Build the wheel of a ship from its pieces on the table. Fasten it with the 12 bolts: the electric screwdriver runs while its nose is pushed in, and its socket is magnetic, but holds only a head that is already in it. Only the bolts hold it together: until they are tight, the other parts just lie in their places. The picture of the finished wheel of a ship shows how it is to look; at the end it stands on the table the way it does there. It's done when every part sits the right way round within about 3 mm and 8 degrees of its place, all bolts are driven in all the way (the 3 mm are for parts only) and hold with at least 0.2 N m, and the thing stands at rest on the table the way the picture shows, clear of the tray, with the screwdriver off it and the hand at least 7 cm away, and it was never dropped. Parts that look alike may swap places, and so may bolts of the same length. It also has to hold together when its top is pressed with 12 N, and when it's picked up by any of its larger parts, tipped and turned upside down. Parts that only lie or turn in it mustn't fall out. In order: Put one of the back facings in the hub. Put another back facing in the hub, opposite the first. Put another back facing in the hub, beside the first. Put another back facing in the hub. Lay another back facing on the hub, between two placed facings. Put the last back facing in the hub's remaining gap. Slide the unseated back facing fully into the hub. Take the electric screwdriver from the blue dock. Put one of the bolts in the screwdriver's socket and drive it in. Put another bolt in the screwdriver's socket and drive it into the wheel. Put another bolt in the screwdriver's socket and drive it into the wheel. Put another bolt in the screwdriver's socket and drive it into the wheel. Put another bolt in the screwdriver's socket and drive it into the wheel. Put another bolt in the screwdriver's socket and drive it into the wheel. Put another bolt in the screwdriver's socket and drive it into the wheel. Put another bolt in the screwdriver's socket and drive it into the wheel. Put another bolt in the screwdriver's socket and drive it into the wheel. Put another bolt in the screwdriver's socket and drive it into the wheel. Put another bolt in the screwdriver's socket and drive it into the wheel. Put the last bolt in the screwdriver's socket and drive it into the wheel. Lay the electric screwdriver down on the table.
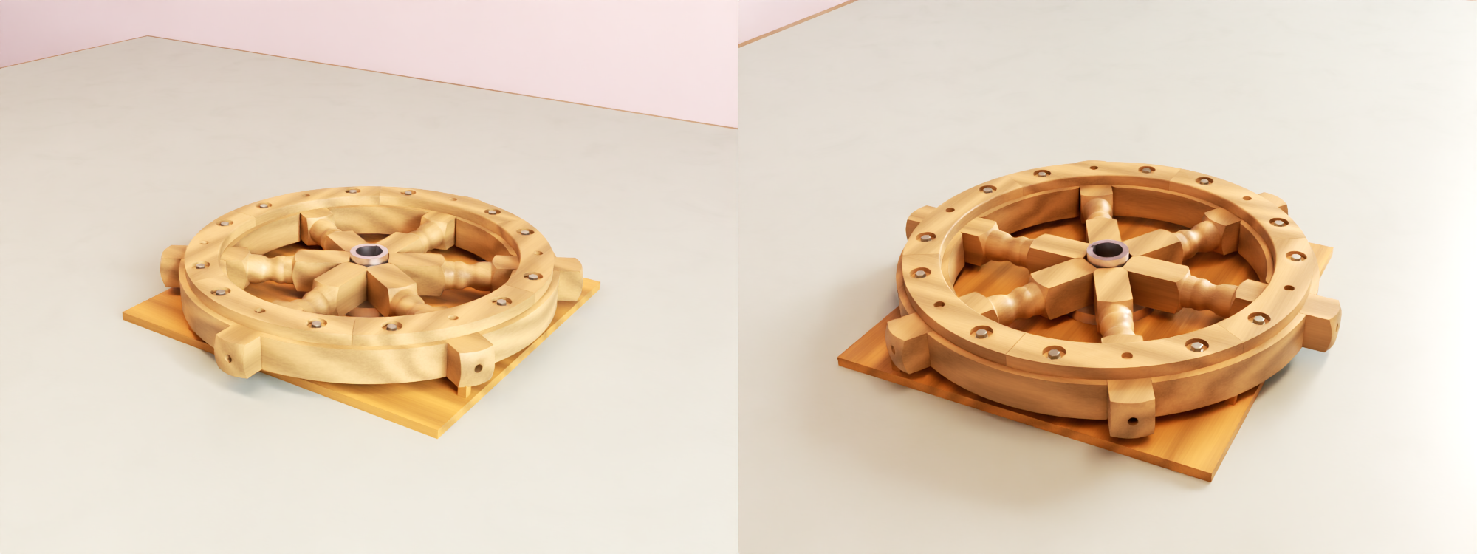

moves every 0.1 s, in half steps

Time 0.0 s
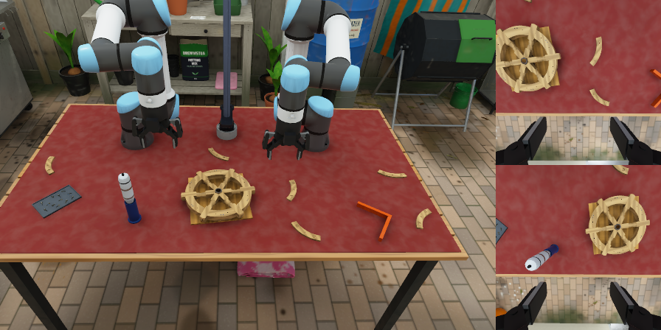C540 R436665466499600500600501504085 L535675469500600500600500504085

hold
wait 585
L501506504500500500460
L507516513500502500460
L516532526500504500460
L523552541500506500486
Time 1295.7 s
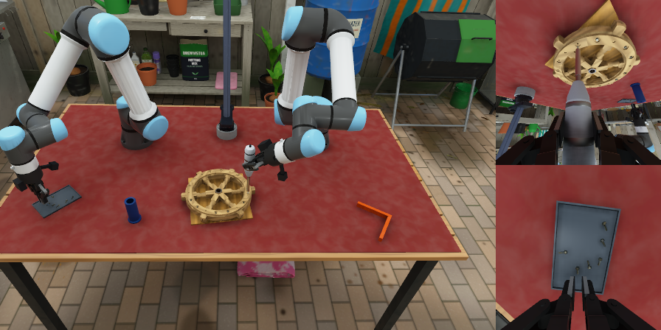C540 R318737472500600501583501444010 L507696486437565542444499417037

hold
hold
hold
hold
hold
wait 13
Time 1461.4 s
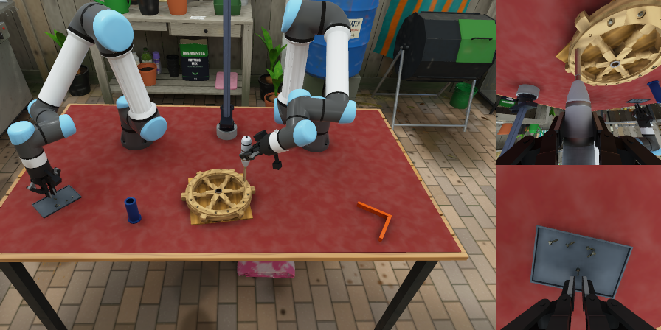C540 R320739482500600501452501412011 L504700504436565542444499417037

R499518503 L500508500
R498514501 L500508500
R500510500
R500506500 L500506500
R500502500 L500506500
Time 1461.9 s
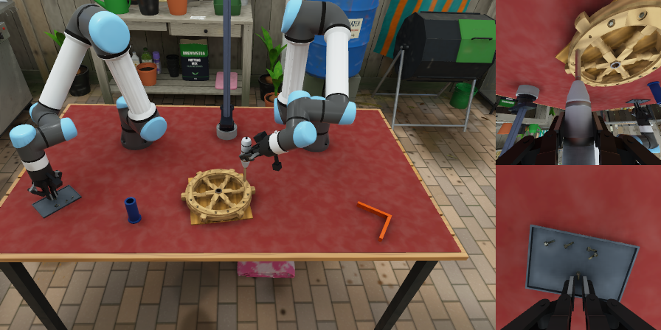C540 R320742482500600501451501413011 L504701504436565542444499417037

R500502500 L500506500
R500502500500500500503
hold
R500500500500500500495 L500506500
hold
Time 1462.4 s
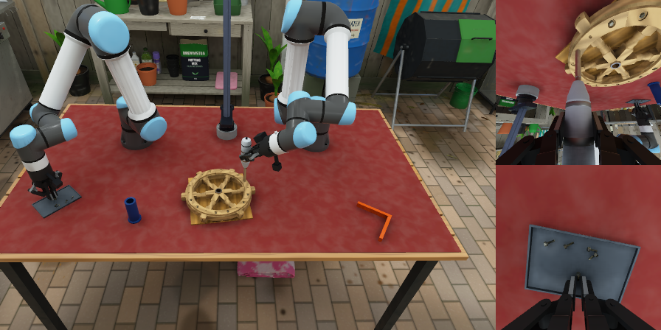C540 R320742482500600501451501413005 L504701504436565542444499417037

hold
hold
hold
hold
hold
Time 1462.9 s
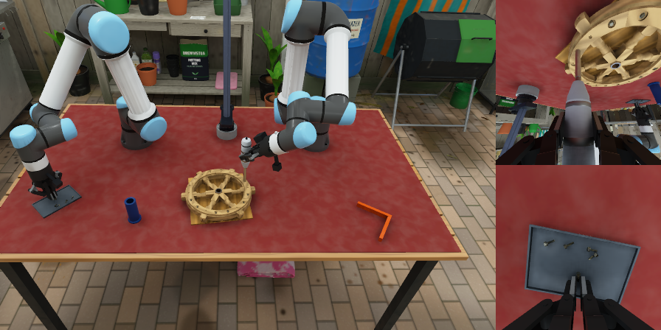C540 R320742482500600501451501413006 L504701504436565542444499417037

hold
hold
R504500499
R506500498
L501506502
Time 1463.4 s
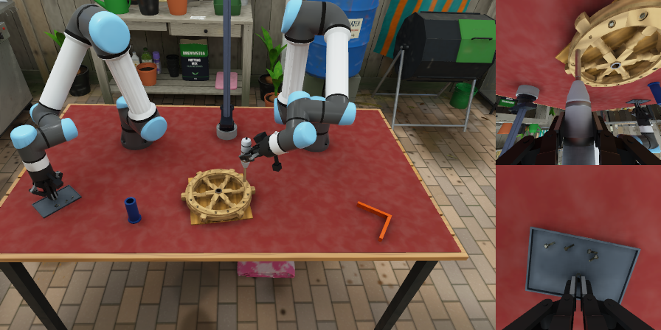C540 R321742482500600501451501413006 L504701504436565542444499417037

R502500499
hold
L500504500
hold
hold
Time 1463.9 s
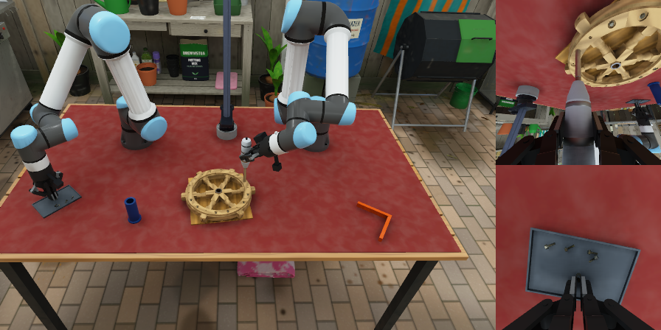C540 R321742482500600501451501413006 L504701504436565542444499417037

hold
hold
L500506500
hold
hold
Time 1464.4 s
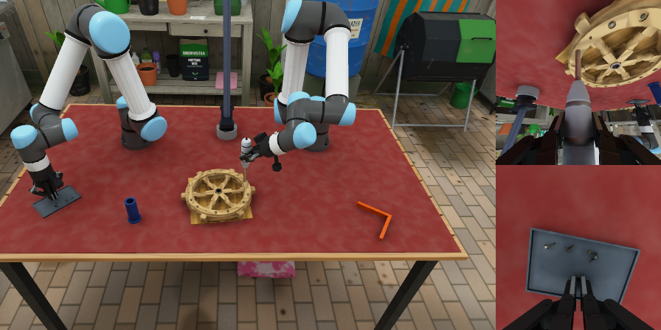C540 R321742482500600501451501413006 L504702504436565542444499417037

hold
hold
hold
hold
hold
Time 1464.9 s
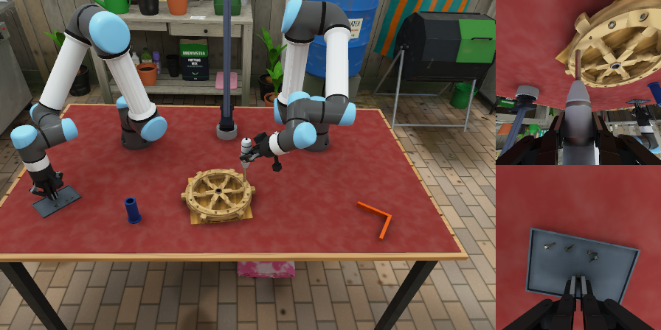C540 R321742482500600501451501413006 L504702504436565542444499417037

hold
hold
L500506500
hold
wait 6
L500502500
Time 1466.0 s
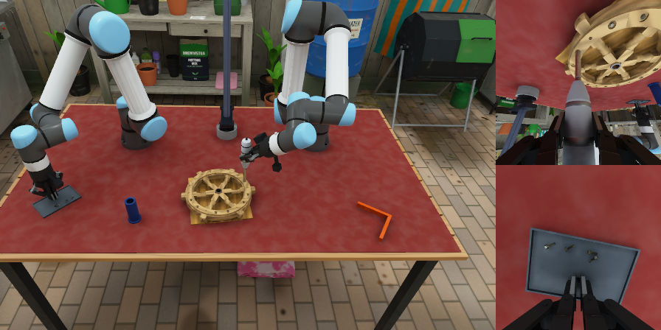C540 R321742482500600501451501413006 L504702504436565542444499417037

L500498500
L500498500499496498500
L500498500499492498500
L500498500
L500496500498496501500
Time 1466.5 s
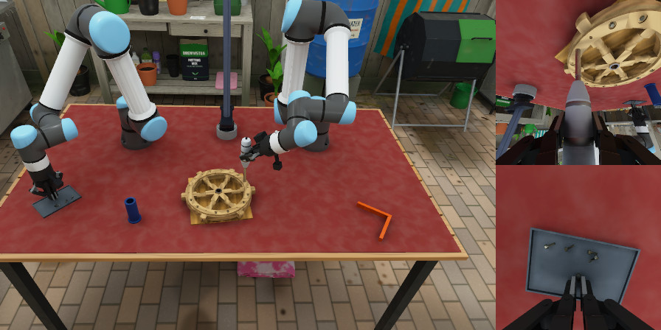C540 R321742482500600501451501413006 L504701504435565540447499415037

L500494500498496501500
L500492500500494500500
hold
L500496500500498500500
hold
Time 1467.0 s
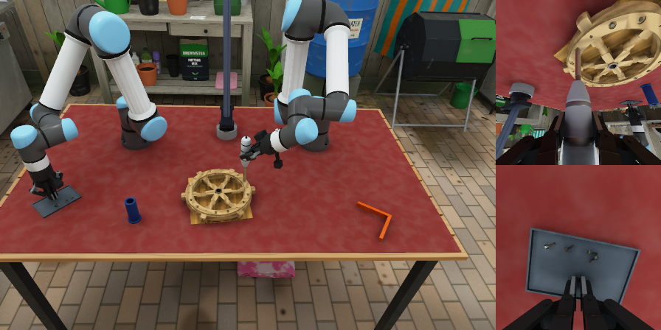C540 R321742482500600501451501413006 L504700504434565537450499413037

hold
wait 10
R500498500500502500495 L502494499
L500480500
L495464498
L480450492
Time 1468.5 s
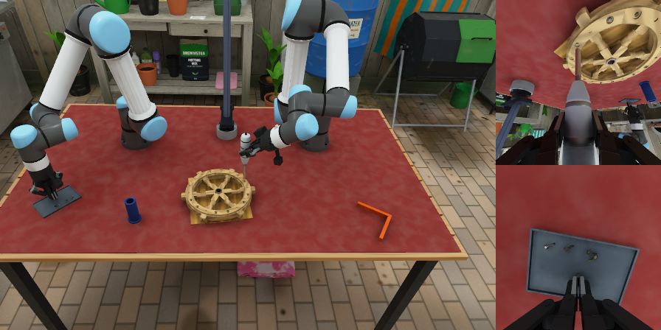C540 R321742482500600501450501413002 L503695504434565537451499413037

L461444486500502500500
L439446479
L423450474501504502500
L416454473
R500498500 L415458471501502502500
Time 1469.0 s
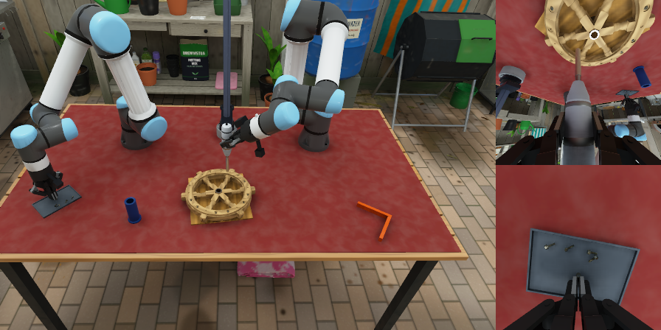C540 R321742482500600501450501413002 L484681498435566539448500415037

R500492500 L413464470501502502500
R499484498 L410470468
R499480498 L410470468499502503500
R499480498 L411468470499504503500
R500480500 L410468468
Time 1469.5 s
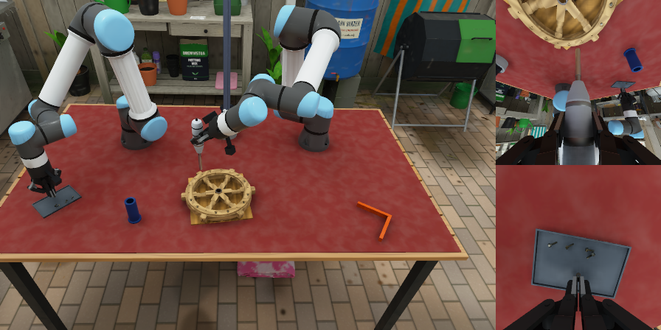C540 R321738481500600501450501413002 L460673490437566541445499417037

R500480500 L410470468501502504500
R500482500 L411470466
R500480500 L411472466499502503500
R498472501499498498500 L412472468499502503500
R504462501501496496500 L410474468501502502500
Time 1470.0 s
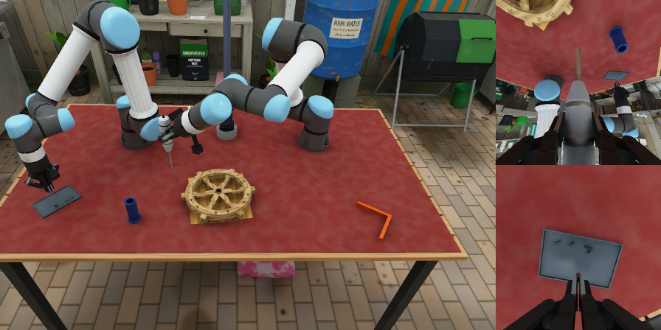C540 R321732481500600501450500413002 L438666482437565543443499418037

R516450498504490492500 L413480470501502502500
R532444495508482487500 L419488469499502503500
R547448490510474480500 L432498475499502503500
R562458489511470473500 L448508480
R571466485513468470500 L468516488501500502500
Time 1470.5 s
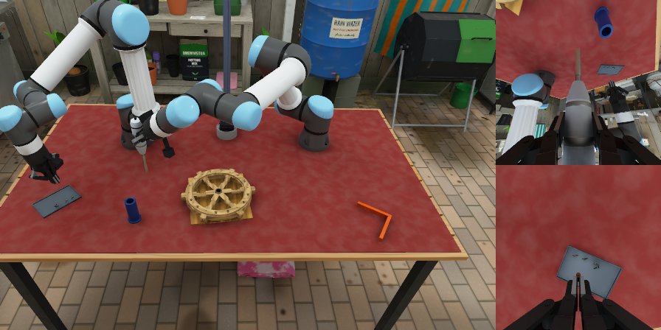C540 R333718480515598510471514405002 L417665475439565545441499419037

R573474485513466470500 L487518492
R575478484512466468500 L497512497
R575480484511466466500
R575486484511468466500
R577492483511470466500
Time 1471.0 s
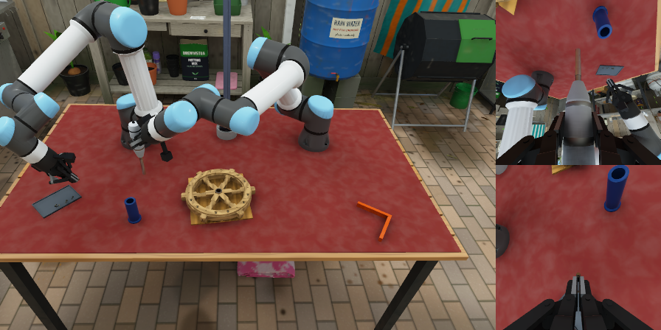C540 R351713476534590526504526404002 L416667474438565545441499419037

R577496483511470464500 L500498500
R575498484511470464500
R575498484511470464500
R578496485512472462500
R576496486512474462500
